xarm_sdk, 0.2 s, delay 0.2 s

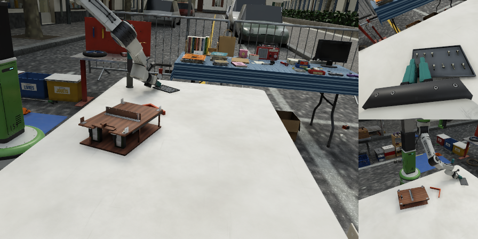R 711 396 786, 38 80 -47, 90 -43 0, 12. Base. Camera 1058 -1394 1266, -10 93 -36, 99 13 7
arm.set_servo_cartesian([711.3, 395.9, 785.9, 179.7, -61.9, 65.0])
arm.set_gripper_position(112)
base.move(0.0, 0.0, 0.0)

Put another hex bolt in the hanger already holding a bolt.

arm.set_servo_cartesian([710.8, 396.2, 797.1, 179.8, -61.9, 65.0])
